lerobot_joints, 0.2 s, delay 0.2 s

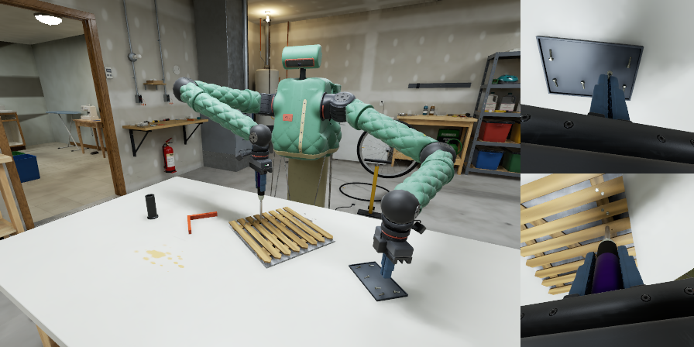R joints 102 20 -112 105 -84 70 -64, 694 75 172, 0 0 -100, -56 -83 0, 30. L joints 57 57 -60 79 -106 87 139, 841 563 50, -1 -2 -100, 85 53 -2, 2. Torso joints 673. Base. Camera 1536 540 539, -83 -46 -31, -48 88 0
{"right_j1.pos": 101.6, "right_j2.pos": 19.6, "right_j3.pos": -111.8, "right_j4.pos": 105.1, "right_j5.pos": -84.0, "right_j6.pos": 69.7, "right_j7.pos": -63.5, "right_grip.pos": 27, "left_j1.pos": 56.5, "left_j2.pos": 57.1, "left_j3.pos": -60.0, "left_j4.pos": 78.8, "left_j5.pos": -106.3, "left_j6.pos": 87.4, "left_j7.pos": 139.2, "left_grip.pos": 2, "t1.pos": 673.0, "forward.pos": 0.0, "left.pos": 0.0, "turn_left.pos": 0.0}

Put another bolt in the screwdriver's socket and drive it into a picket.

{"right_j1.pos": 101.6, "right_j2.pos": 19.5, "right_j3.pos": -111.8, "right_j4.pos": 104.9, "right_j5.pos": -83.9, "right_j6.pos": 69.7, "right_j7.pos": -63.6, "right_grip.pos": 18, "left_j1.pos": 58.2, "left_j2.pos": 55.9, "left_j3.pos": -60.3, "left_j4.pos": 79.3, "left_j5.pos": -99.8, "left_j6.pos": 91.2, "left_j7.pos": 108.4, "left_grip.pos": 3, "t1.pos": 673.0, "forward.pos": 0.0, "left.pos": 0.0, "turn_left.pos": 0.0}
